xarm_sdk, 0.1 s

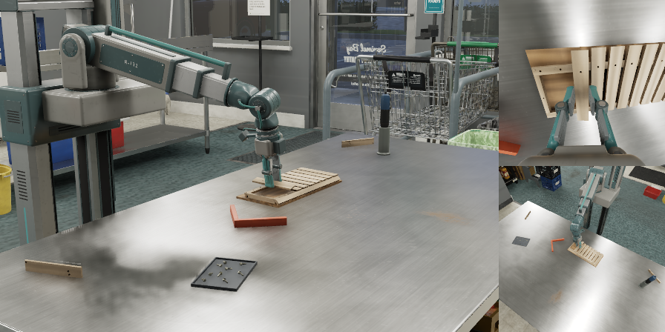R 605 159 49, 0 17 -99, 5 98 17, 23. Base. Camera 1687 -1411 578, -58 78 -25, 81 59 -1
arm.set_servo_cartesian([604.6, 159.0, 48.8, 170.2, -0.5, 176.9])
arm.set_gripper_position(206)
base.move(0.0, 0.0, 0.0)

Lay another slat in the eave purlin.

arm.set_servo_cartesian([604.1, 159.3, 43.2, 170.2, -0.5, 176.9])
arm.set_gripper_position(172)
